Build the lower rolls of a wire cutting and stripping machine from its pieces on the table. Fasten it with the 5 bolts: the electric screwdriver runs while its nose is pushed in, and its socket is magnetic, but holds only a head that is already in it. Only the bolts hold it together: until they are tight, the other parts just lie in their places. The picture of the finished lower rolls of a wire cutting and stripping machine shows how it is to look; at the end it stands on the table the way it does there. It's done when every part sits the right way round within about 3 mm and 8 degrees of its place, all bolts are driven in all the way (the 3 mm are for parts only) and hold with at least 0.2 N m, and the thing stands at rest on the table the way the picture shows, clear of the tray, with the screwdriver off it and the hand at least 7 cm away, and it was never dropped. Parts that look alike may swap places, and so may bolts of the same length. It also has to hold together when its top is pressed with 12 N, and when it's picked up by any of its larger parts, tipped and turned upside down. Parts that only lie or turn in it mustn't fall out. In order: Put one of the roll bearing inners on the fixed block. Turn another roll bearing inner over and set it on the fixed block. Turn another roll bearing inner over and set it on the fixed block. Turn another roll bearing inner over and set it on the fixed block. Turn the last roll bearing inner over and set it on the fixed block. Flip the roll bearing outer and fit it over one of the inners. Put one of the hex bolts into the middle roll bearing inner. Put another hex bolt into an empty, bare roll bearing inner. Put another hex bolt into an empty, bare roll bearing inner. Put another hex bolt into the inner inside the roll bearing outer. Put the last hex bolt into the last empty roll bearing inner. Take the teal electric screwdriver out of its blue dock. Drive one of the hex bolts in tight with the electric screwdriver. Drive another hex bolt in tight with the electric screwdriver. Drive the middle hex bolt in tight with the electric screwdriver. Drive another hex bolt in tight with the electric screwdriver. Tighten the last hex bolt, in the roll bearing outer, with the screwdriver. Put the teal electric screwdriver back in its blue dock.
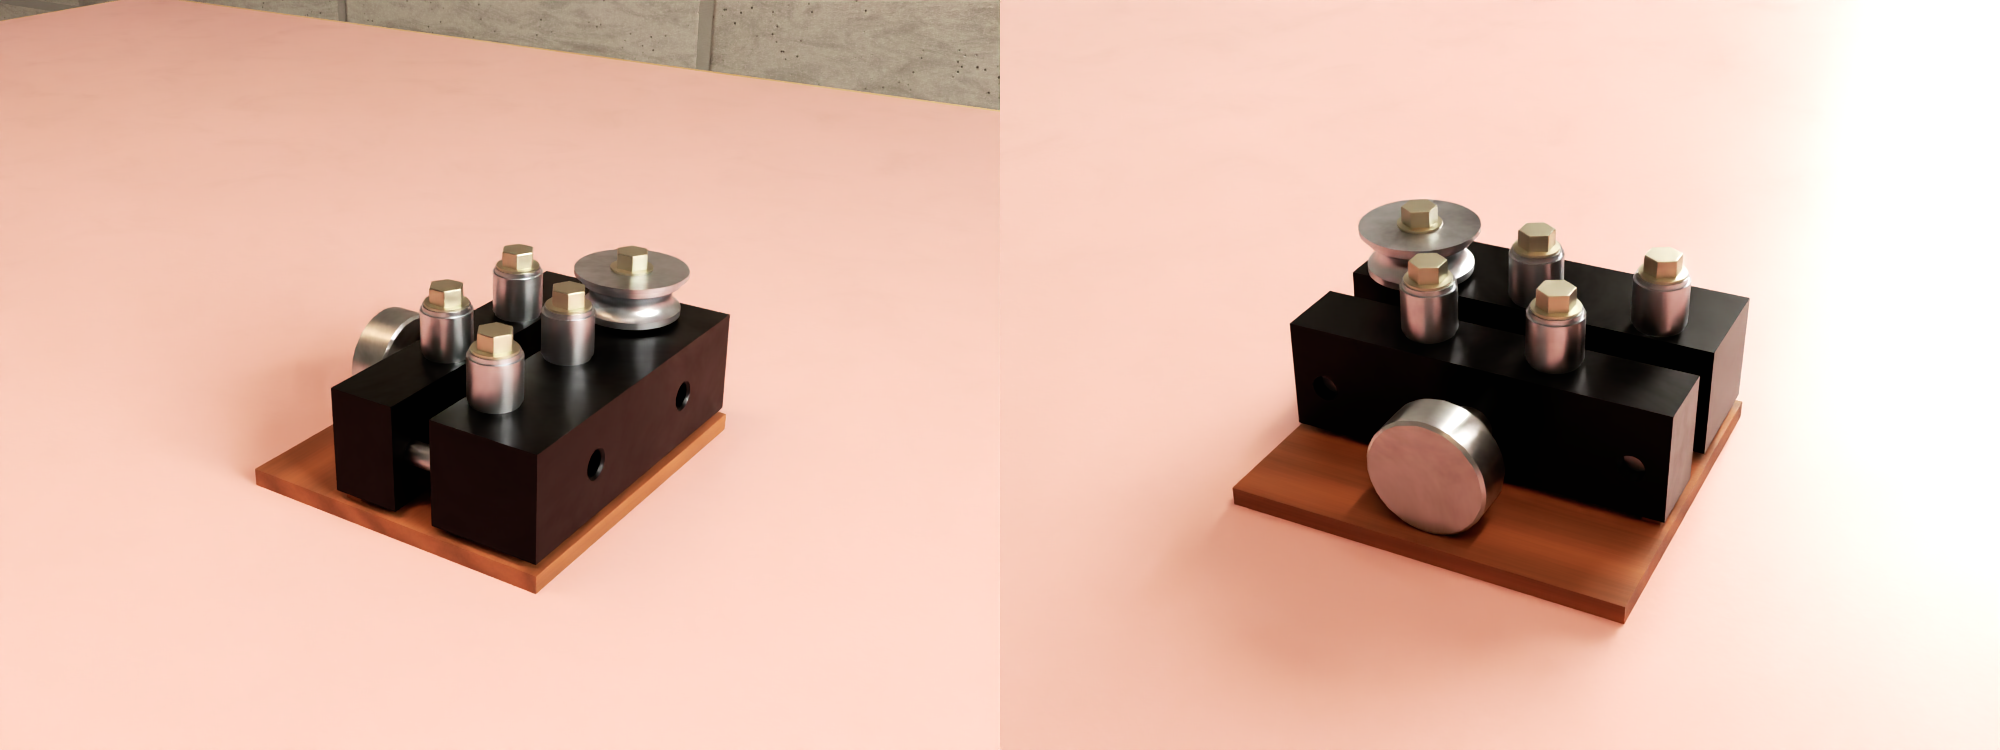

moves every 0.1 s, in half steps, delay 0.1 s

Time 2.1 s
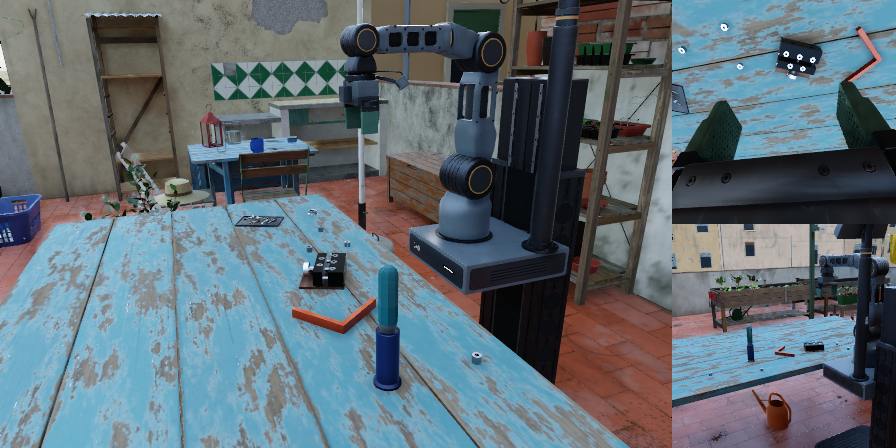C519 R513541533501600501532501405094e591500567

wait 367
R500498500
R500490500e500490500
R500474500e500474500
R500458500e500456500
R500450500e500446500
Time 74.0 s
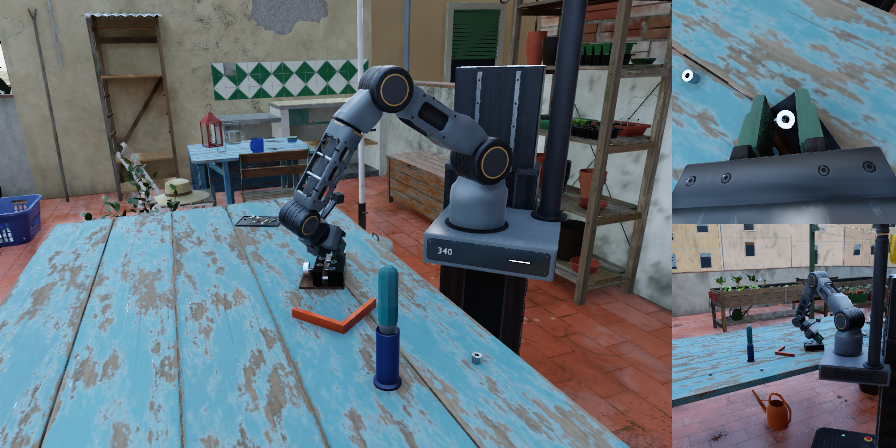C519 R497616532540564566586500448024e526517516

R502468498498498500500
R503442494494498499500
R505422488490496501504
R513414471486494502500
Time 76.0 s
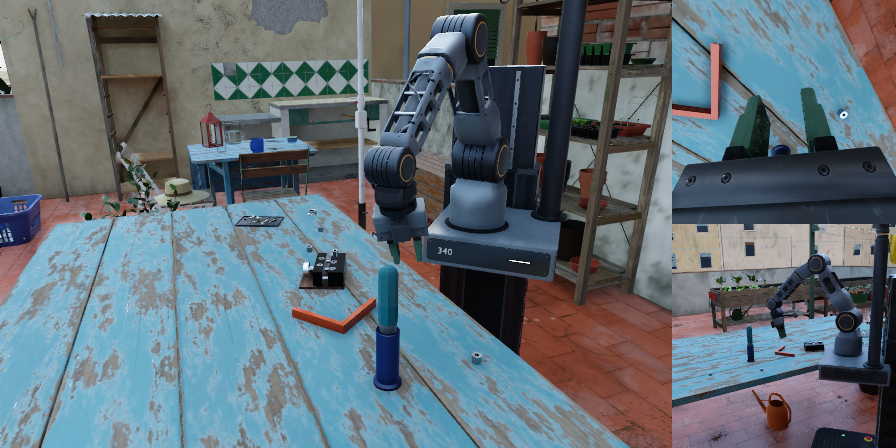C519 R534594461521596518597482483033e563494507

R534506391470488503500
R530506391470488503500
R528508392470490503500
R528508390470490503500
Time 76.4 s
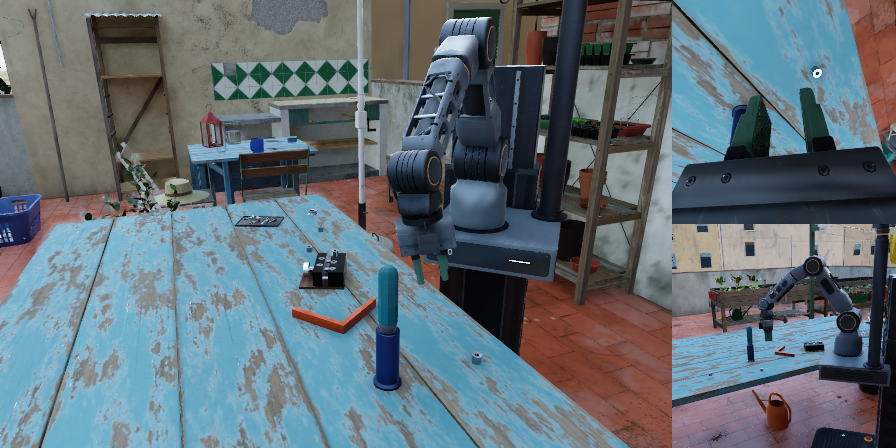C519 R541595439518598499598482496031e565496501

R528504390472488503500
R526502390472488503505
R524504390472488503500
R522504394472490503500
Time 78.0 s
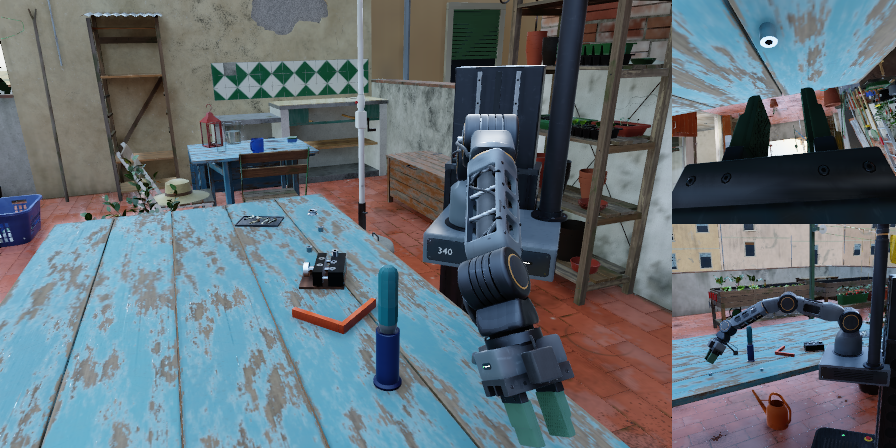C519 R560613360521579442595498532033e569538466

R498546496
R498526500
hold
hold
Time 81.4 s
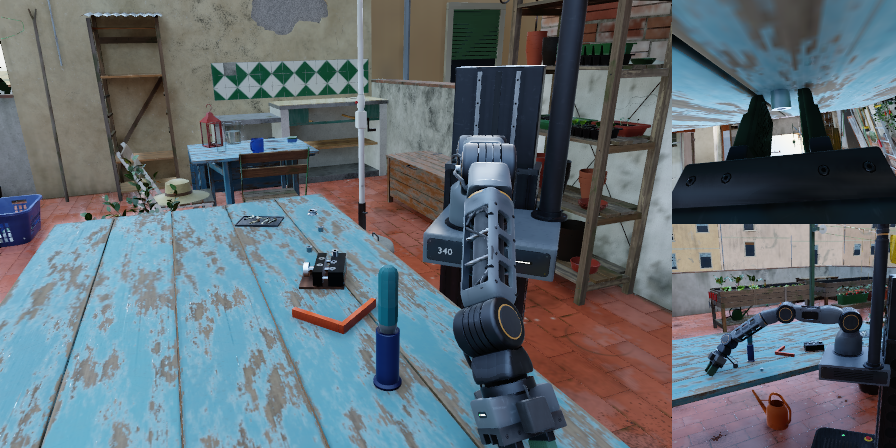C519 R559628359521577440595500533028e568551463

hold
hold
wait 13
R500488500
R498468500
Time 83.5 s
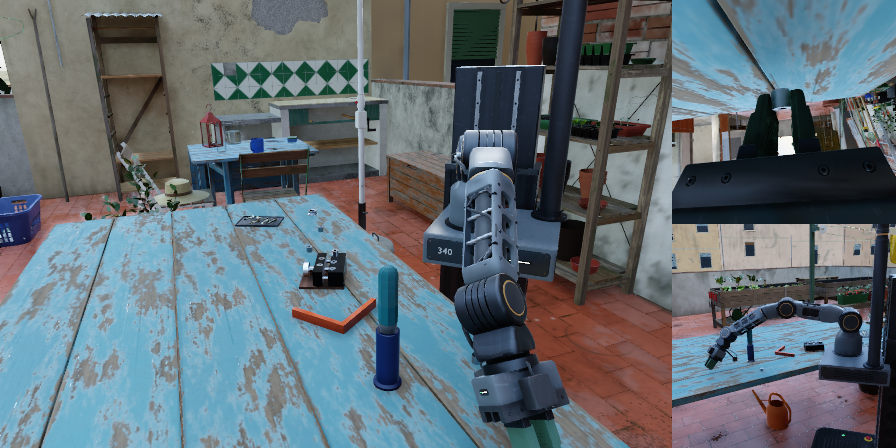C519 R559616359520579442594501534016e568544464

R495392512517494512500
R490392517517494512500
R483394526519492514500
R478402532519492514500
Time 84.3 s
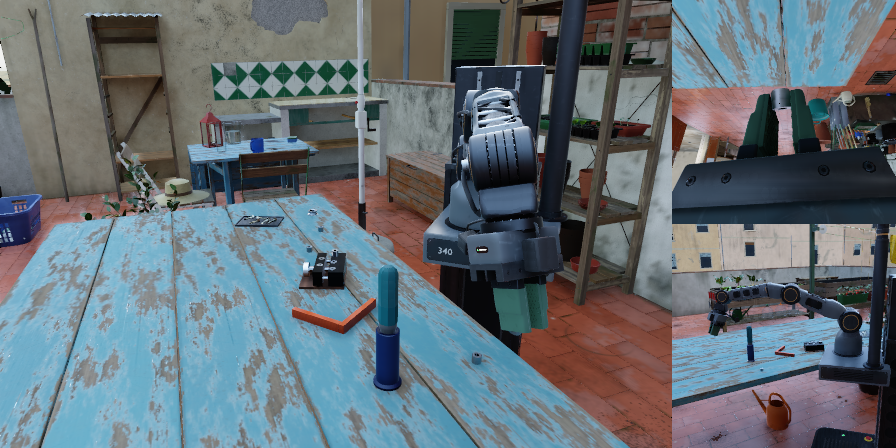C519 R551575371507593465589509544016e569526470

R436490594524490517500
R435498598524490517500
R437500598524490517500
R437502596524490519500
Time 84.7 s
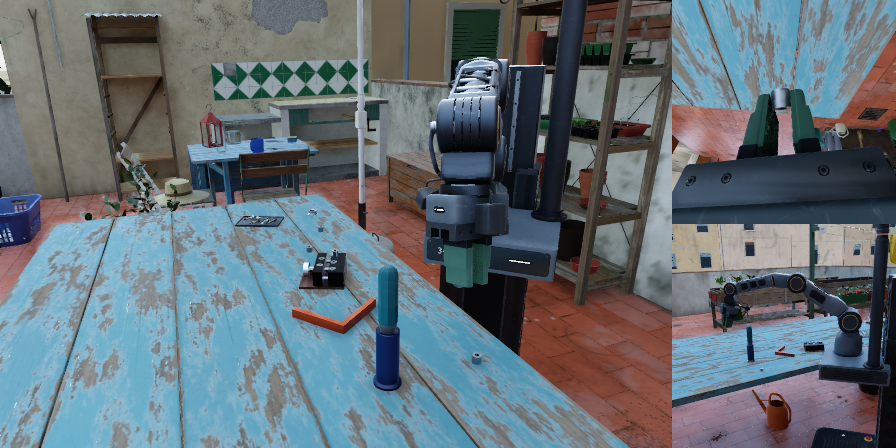C519 R538571389498598481585512552016e567514479

R435504596524490519500
R435504598524490519500
R435502598526490519500
R437500596526490519500
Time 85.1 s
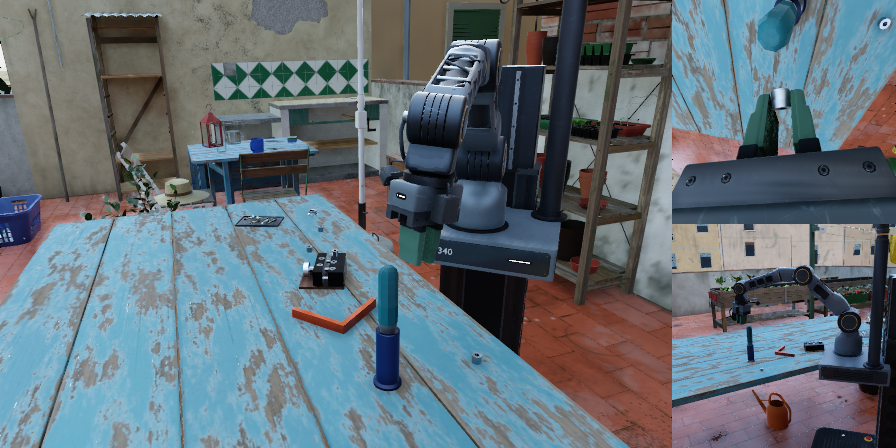C519 R525571409486599496579514559016e565506488

R437500596526490517500
R435498598524492517500
R435496598524490519500
R437494596524490519500
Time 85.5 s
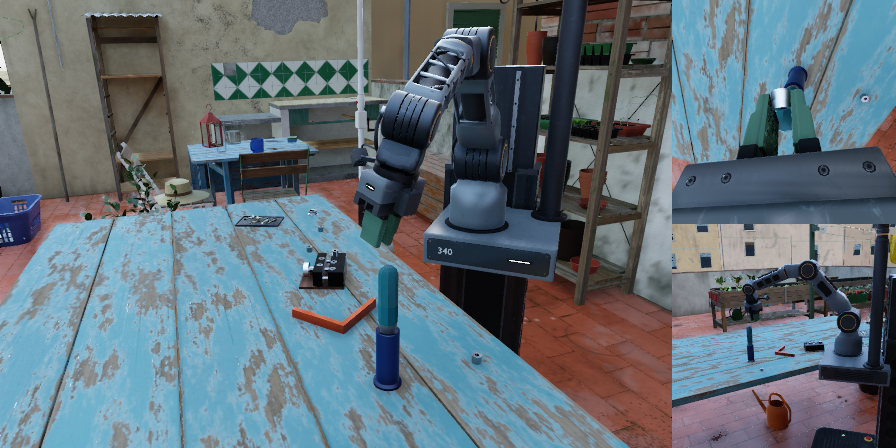C519 R512571429473596512573512567016e564500495

R440502594524490517500
R440514594522492516500
R445538585522492516500
R452564567522490516500
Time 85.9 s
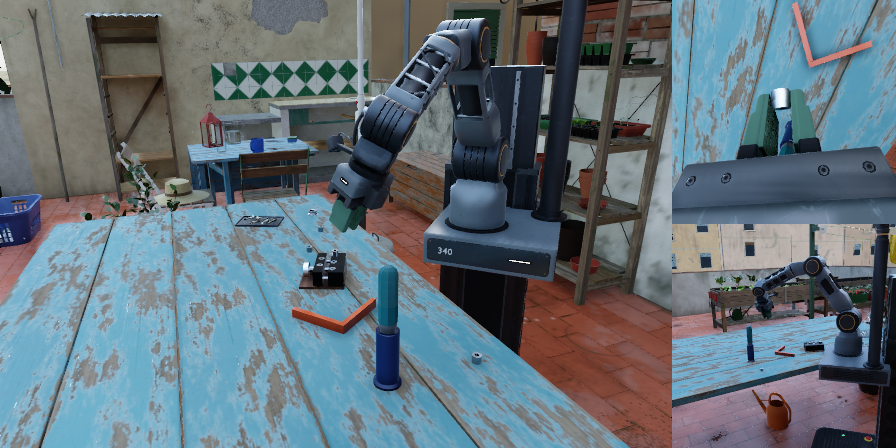C519 R499571448460588524567510573016e563496502

R464586552523490515500
R473600543521492514500
R480606534519492514500
R485604523517492514500
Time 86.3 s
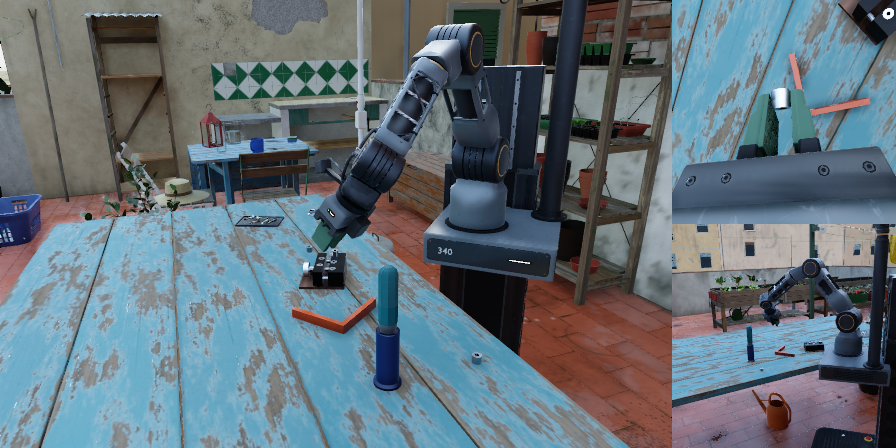C519 R490586461449579535562505578016e558500500

R490606515517492514500
R493608511517494512500
R493600509513494509500
R493588507511496507500
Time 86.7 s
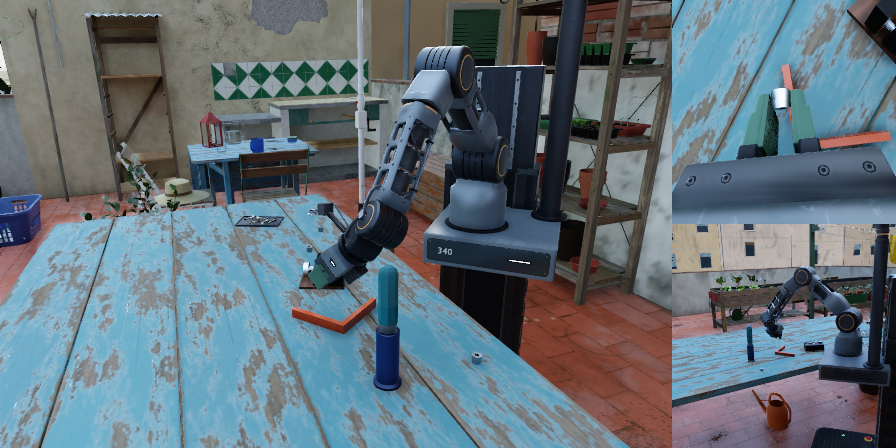C519 R488608464440569541558502582016e552511490

R495564506506496505500
R500546502504498502500
R500524502
R500510500
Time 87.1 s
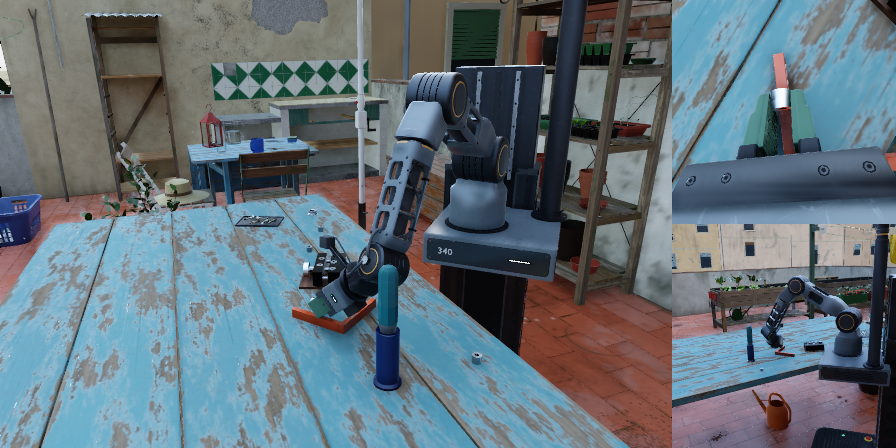C519 R487622465436564543556499583016e547521484

hold
hold
hold
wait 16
R500504500
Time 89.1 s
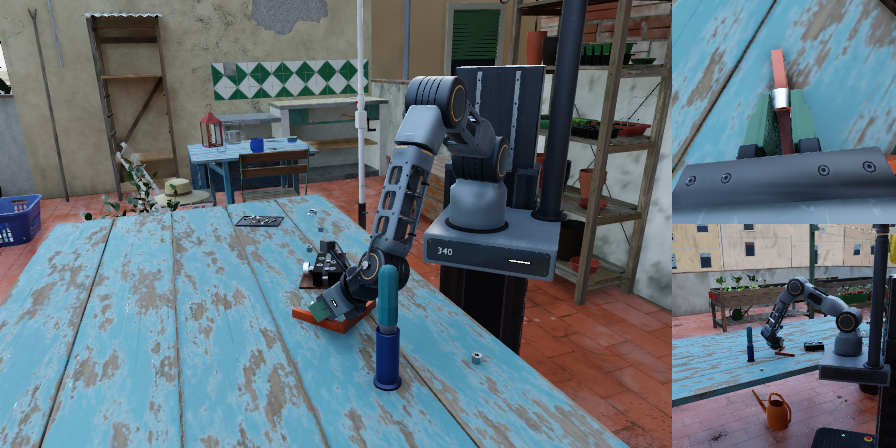C519 R487624465436564543555499583016e547522483

R498510498
R498512498
R498510498
R500508500
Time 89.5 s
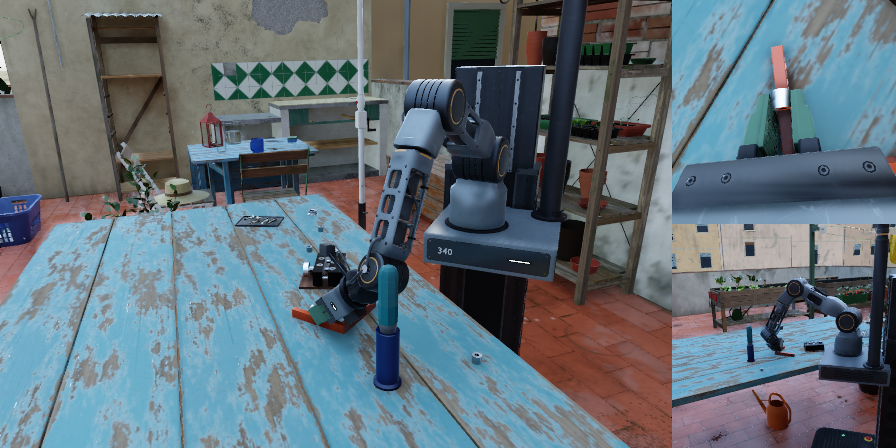C519 R486625465436564543556499583016e547524483

R500508500500498500515
R500504500500498500505
R500502500
hold
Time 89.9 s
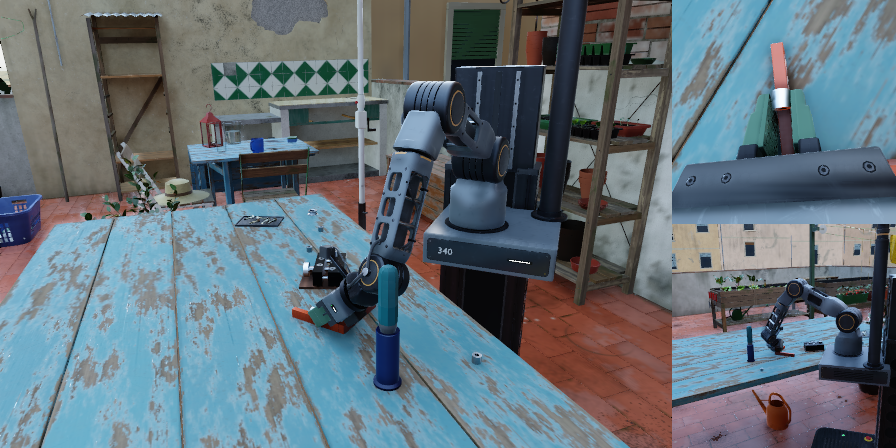C519 R486626465436564543555499584018e546524482

hold
R498498500495500493500
R498496500488500485500
R498496502482502476500
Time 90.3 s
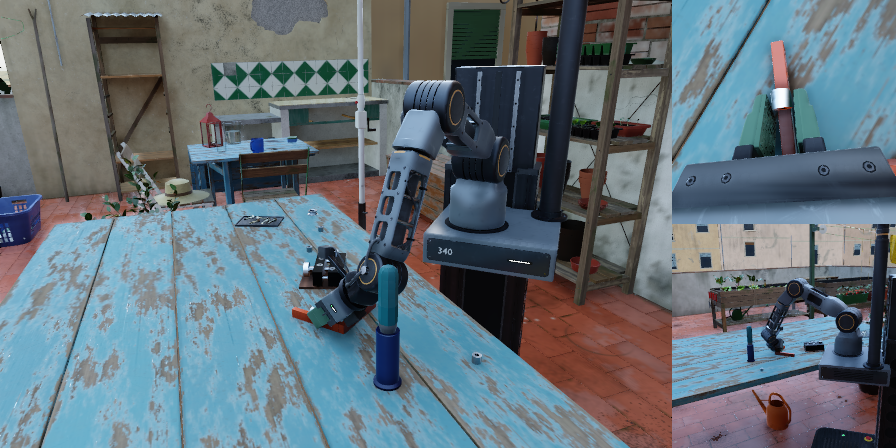C519 R486627465438567541555499584021e546524483

R500498502481500470500
R498498502479500468500
R496496500479500468500
R496496500479500468500
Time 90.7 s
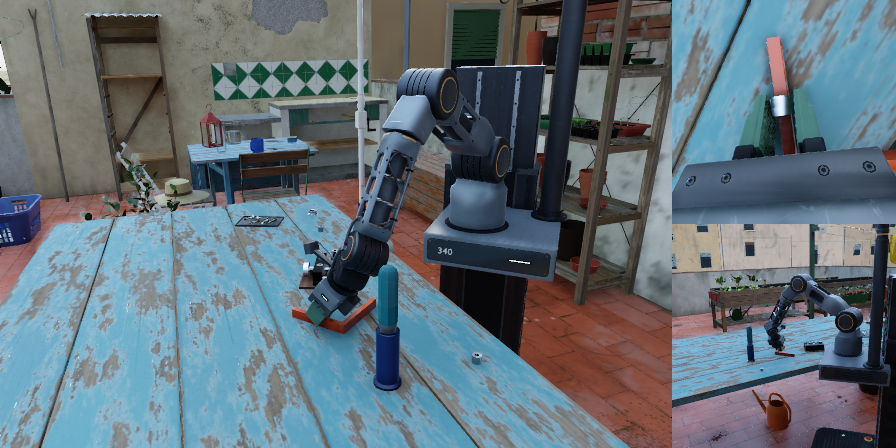C519 R486626465455583531555499583021e544519489

R498498502477500467500
R496498504477500467500
R496498504477500467500
R496500502479500468500
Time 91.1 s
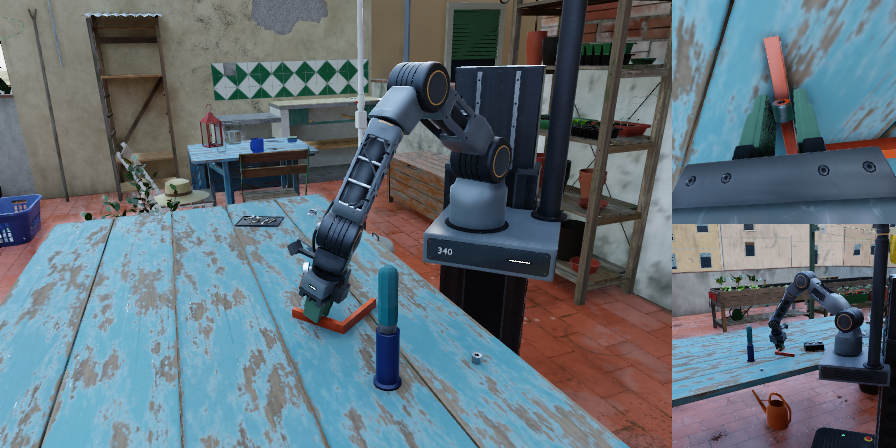C519 R485626466476595517555499583021e540516495

R498498502479500468500
R498498502479500468500
R498500504477500467500
R498500502477500467500
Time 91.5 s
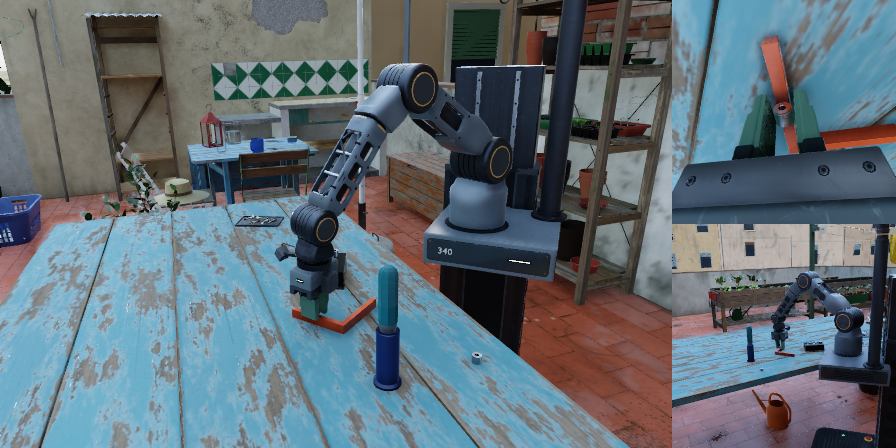C519 R485625466498600503555499583021e536516500

R498500502477500467500
R498500502477500467500
R498500504477500467500
R498502504479500470500
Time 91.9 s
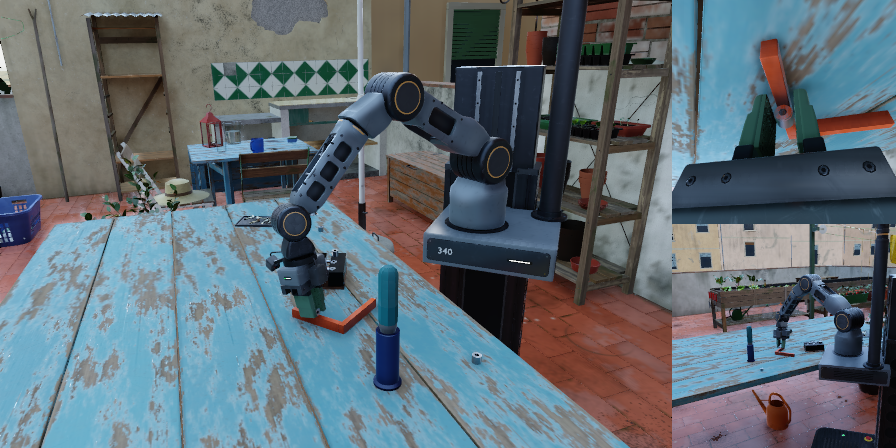C519 R484625467522597487555499583021e529520504

R498502502479500470500
R498504500479500470500
R498504502479500470500
R498504502483500474500
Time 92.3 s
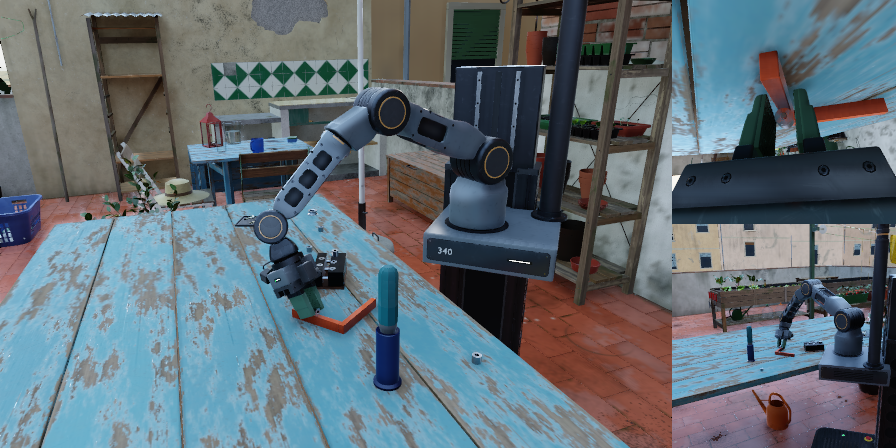C519 R484626467542586473555499584021e523528508

R498502502486500480500
R500502500491500487500
R500502500495500491500
R500502500496500496500
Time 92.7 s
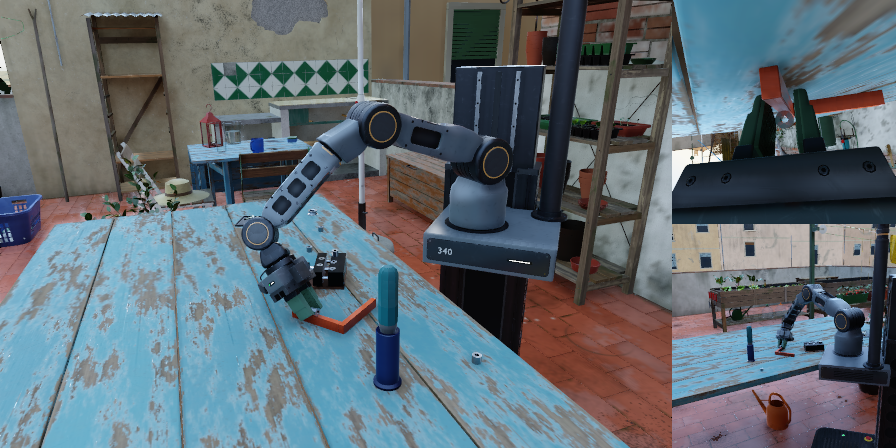C519 R484626467553578466555499584021e519535510

hold
hold
R500498500500500500488
hold
R500500500
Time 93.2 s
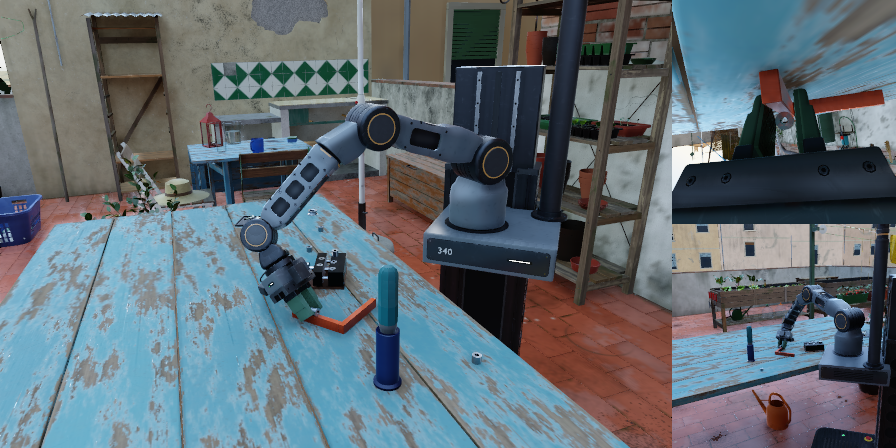C519 R484627467554576465555500584021e518536510

hold
hold
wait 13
R500498500
R500480498
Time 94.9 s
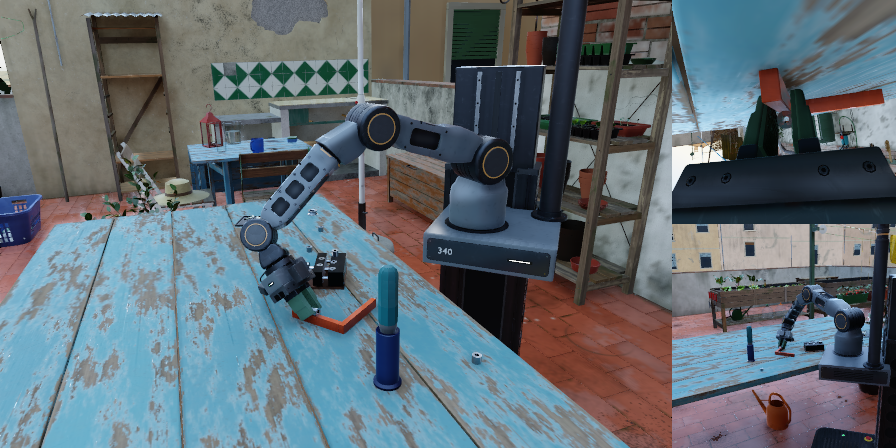C519 R484626467554576465555500584016e518536510

R502462500502500500500
R504456515511504509500
R508462533522510516500
R509472543528512521500
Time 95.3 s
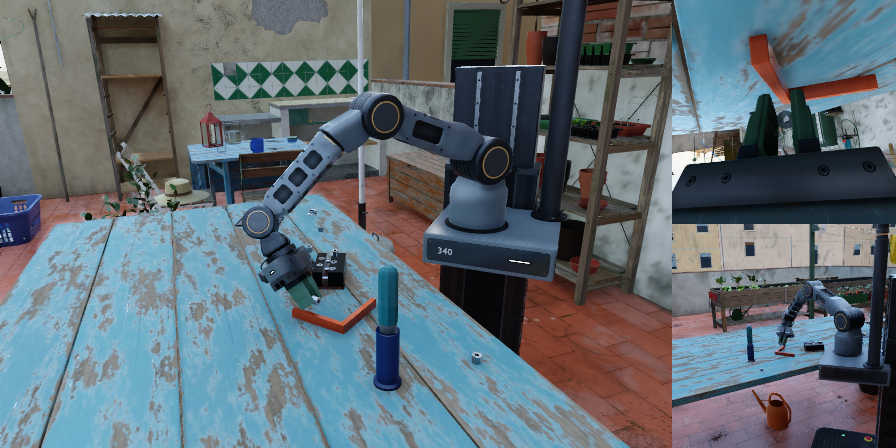C519 R484620469550580468557498582016e521530511

R509482545530510521500
R509488545530510521500
R509488543530512521500
R507490543530512523500
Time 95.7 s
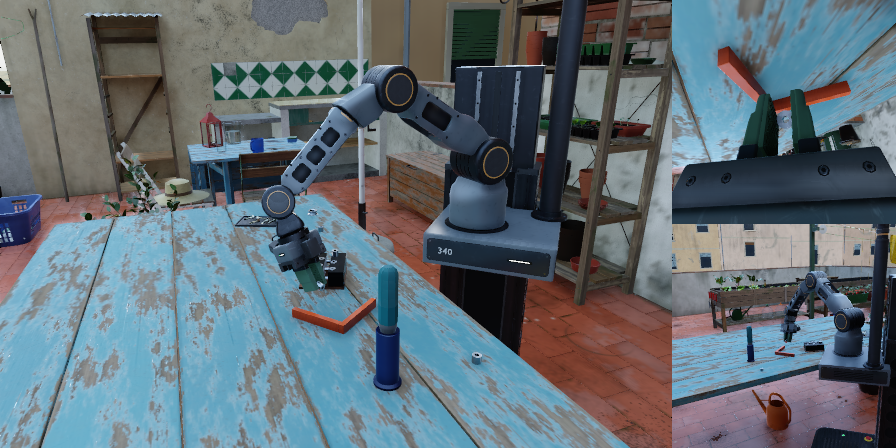C519 R486616479535592482564491576016e528517513

R506492541530512523500
R506492541530512521500
R508492539530512521500
R508492539530512521500
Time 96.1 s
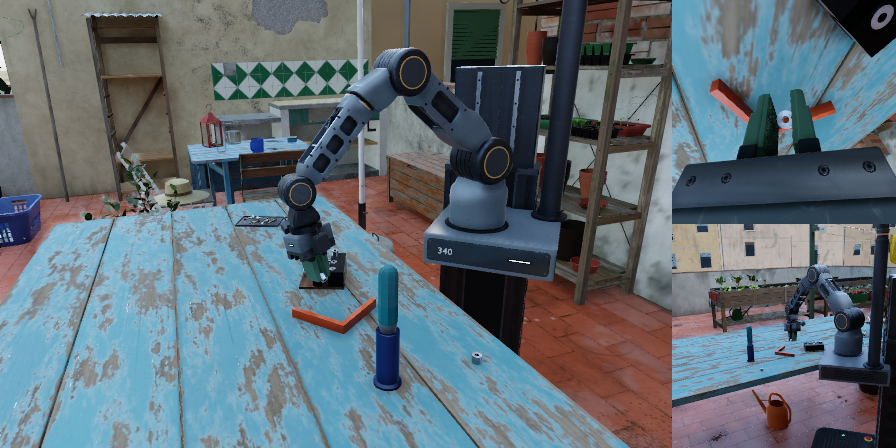C519 R487614487518598500572487568016e534509514

R508492539530512521500
R506492541532512522500
R506492541532510524500
R508492539530510523500
